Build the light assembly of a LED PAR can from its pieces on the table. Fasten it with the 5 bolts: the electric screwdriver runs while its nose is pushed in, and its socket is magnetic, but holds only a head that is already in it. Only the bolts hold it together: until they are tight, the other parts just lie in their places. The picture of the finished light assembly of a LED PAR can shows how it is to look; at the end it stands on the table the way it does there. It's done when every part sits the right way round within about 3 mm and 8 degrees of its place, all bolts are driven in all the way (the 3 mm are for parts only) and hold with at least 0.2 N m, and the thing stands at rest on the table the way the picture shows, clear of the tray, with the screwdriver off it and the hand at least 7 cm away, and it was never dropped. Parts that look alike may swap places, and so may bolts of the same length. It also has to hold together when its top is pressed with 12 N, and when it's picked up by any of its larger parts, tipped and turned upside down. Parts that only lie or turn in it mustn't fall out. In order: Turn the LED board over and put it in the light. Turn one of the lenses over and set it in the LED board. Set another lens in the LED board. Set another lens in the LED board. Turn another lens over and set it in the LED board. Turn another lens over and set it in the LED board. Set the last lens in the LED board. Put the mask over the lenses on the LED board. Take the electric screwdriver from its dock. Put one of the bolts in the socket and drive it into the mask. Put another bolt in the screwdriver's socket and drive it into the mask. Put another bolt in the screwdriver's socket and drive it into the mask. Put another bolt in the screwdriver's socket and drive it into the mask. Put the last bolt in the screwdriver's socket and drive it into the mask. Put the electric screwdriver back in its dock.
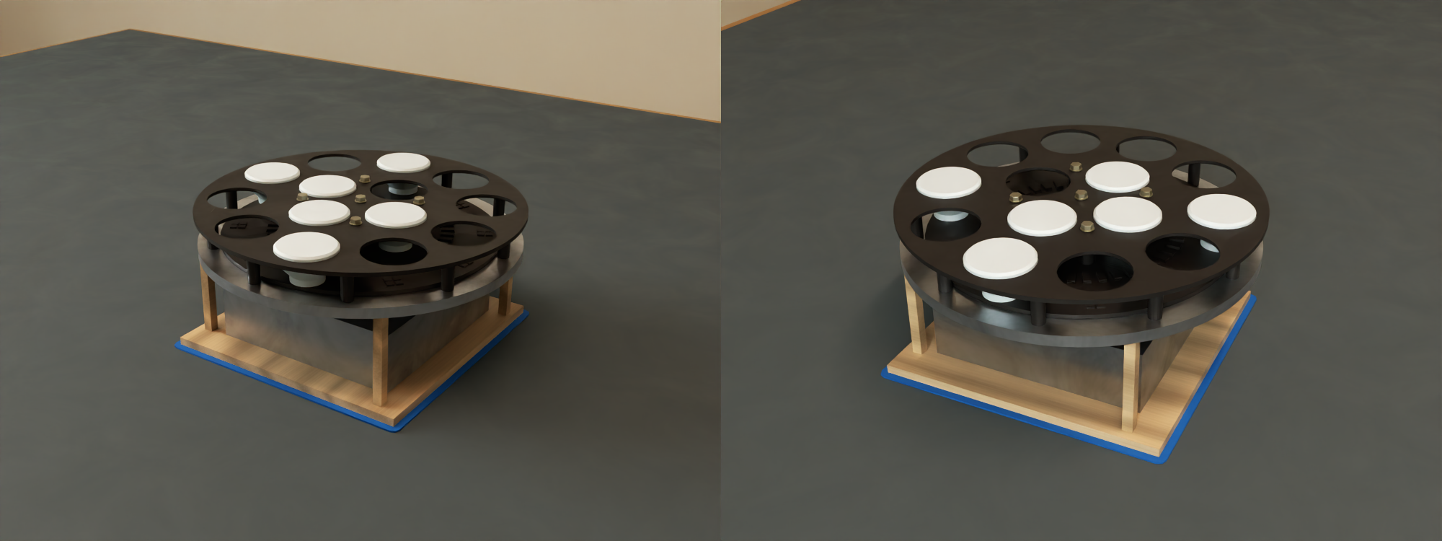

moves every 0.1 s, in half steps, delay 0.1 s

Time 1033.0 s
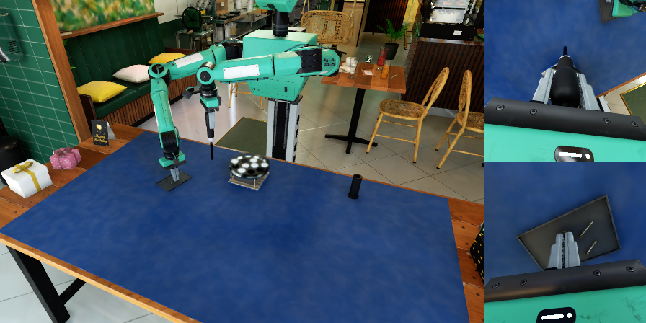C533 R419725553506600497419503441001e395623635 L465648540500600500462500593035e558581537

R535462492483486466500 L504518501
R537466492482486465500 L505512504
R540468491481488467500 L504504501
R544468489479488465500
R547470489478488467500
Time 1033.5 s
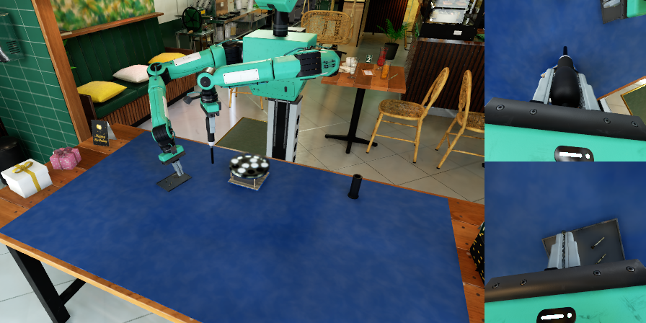C533 R428716551536592484430516430001e392626644 L466653540500600500462500593035e558583536

R547472489478488467500
R549472490478488467500 L503496502
R549474490477488468500
R548476487475490467500
R548476487475490467500
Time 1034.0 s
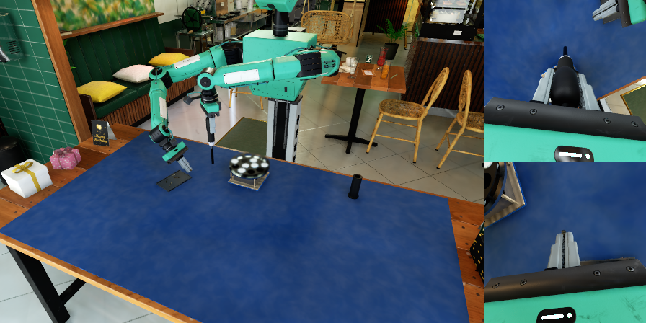C533 R440709548564572473444519419001e393635649 L466653540500600500462500593035e558583536

R547476489474492469500
R546478488474492469500
R547480486474492469500
R550480486474494469500e525550492
R547480486472496470500
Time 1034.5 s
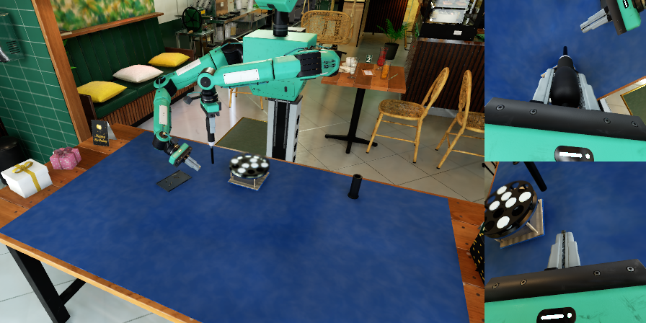C533 R452704544583543465456514411001e398648650 L466653540500600500462500593035e558583536

R547478486472496470500
R546480488472496470500
R540484488474498472500
R533490491477498477500
R526492493484500485500
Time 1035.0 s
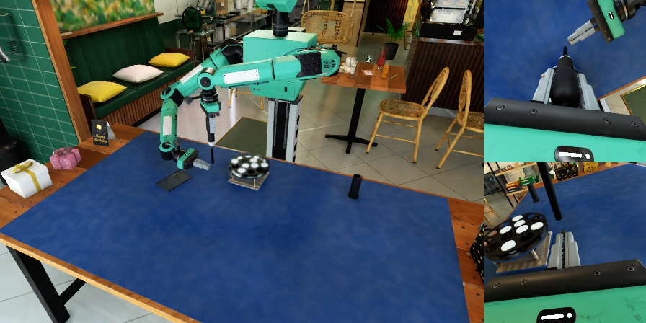C533 R462699540592511461461503408001e407662649 L466653540500600500462500593035e558583536

R517494495492500491500
hold
R504498501498500499500
hold
hold
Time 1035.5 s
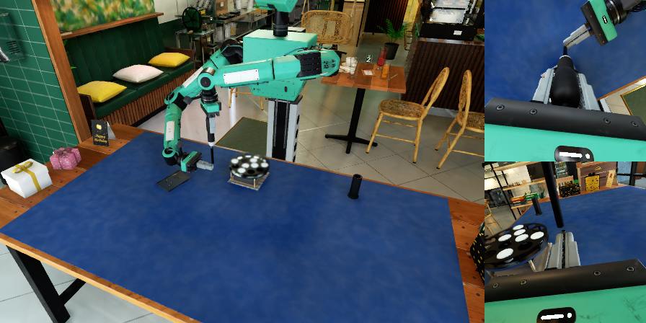C533 R465699539592502461461500408001e409665648 L466653540500600500462500593035e558583536

hold
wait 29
L500498500
L496500499
R502496501 L497502500
L500502500
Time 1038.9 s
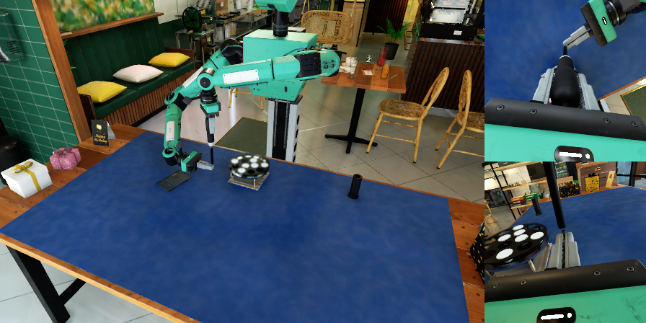C533 R465699539592502461461500408001e409665648 L465653540500600500462500593035e557583537

L503502502
L503502502
hold
L504500501500502500500
L504500501500514500500
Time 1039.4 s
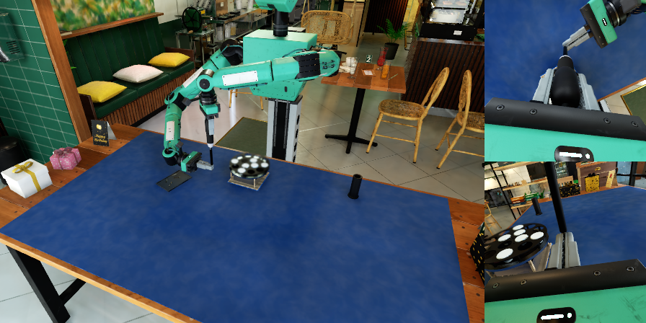C533 R465699539592503461461500408001e409665648 L465654540500600500462500593035e557584537

L504500501500528500500
L504500501500534500500
L504500501500536500500
L504500501500536500500
L504500501500536500500
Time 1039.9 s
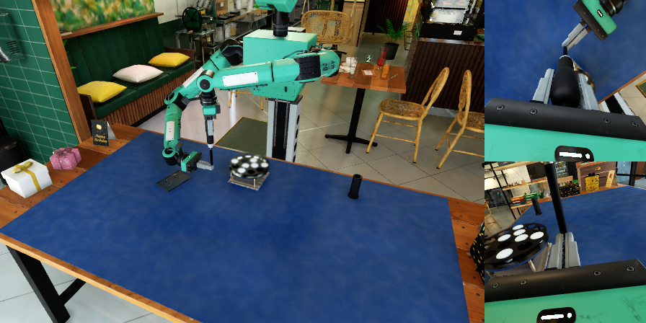C533 R465699539592503461461500408000e409665648 L465655540499600500485500599035e558585536

L503498502500536500500
L503498502500536500500
L504498501500536500500
L503498500500534500500
L503496500500510500500
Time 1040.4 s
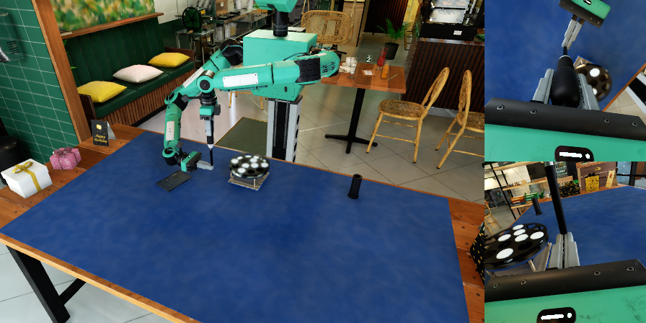C533 R465699539592503461461500408001e409665648 L465655540499600500521500598035e558587535

L503496502500484500500
L503496502500478500500
hold
hold
hold
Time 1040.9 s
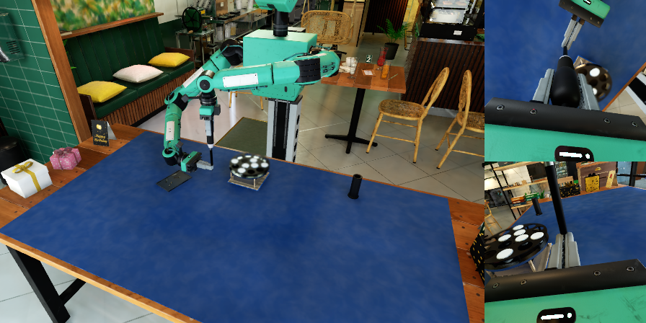C533 R465699539592502461461500408001e409665648 L465655540500600500515500599035e558587536

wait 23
R503498502500500500514
R503498502500500500512
hold
R502498501
hold
hold
